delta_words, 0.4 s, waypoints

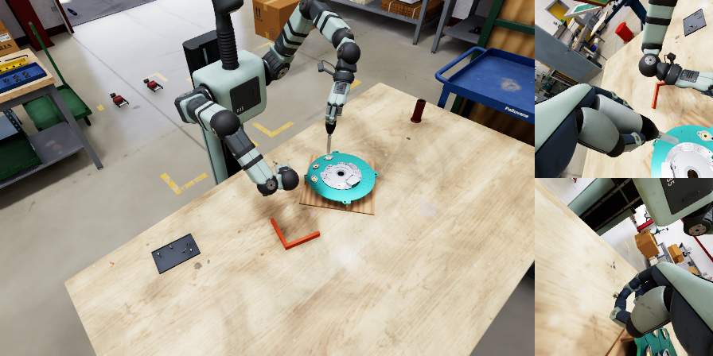R -4 918 861, 7 96 25, -19 -23 95, 0, tips 15 35 89, 16 45 91, 5 38 53, -9 36 47. L 165 655 887, -6 100 -6, 33 8 94, 27, tips 13 -19 104, 20 -59 106, 6 -58 105, -8 -36 47. Base. Camera 983, -5 72 69, 100 7 0

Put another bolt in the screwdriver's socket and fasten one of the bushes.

R left 3 up 14 near 7 tipaway 11 cw 13 tipleft 2t501507496i502491494m500500500r500500500 L left 39 up 9 near 9 tipnear 1 ccw 1 close 15t503470489i498517494m499513494r500500500 B500500500
